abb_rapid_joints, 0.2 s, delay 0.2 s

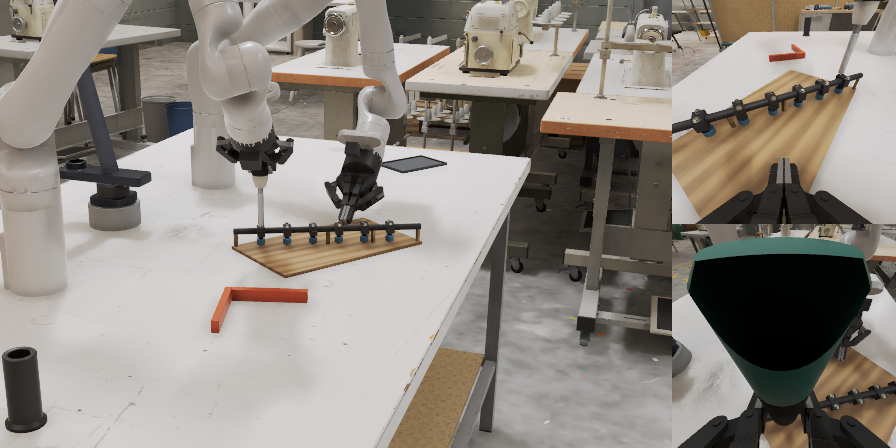R joints 40 35 43 127 -74 78 -21, 330 -45 926, -20 74 -64, 97 26 0, 30. L joints 1 57 14 119 97 -67 -3, 436 137 789, 1 -82 -57, -100 -1 -1, 0. Camera 946 -1486 1326, -30 90 -31, 95 32 1
T_ROB_R: MoveAbsJ [40.5,35.0,42.9,127.4,-74.2,78.4,-20.8], vmax, fine, tool0;
T_ROB_R: g_MoveTo 30.2;
T_ROB_L: MoveAbsJ [1.0,56.9,14.1,119.3,97.1,-67.3,-3.2], vmax, fine, tool0;
T_ROB_L: g_MoveTo 0.0;

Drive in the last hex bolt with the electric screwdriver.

T_ROB_R: MoveAbsJ [40.4,35.6,42.7,127.6,-74.4,78.1,-20.3], vmax, fine, tool0;
T_ROB_R: g_MoveTo 0.3;
T_ROB_L: MoveAbsJ [1.5,57.8,14.2,119.3,96.4,-66.3,-2.9], vmax, fine, tool0;
